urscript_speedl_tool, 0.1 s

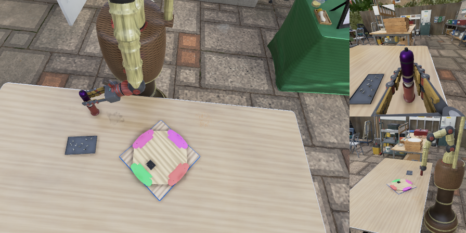R -382 819 490, -93 36 -10, -10 1 99, 34. Base. Camera 959, 7 89 45, 100 -8 0

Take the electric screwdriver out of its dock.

speedl(in_tool([0.021, -0.001, -0.008, 0.00, 0.00, 0.00]), a=5)
rq_move(215)
set_base([0.000, 0.000, 0.00])
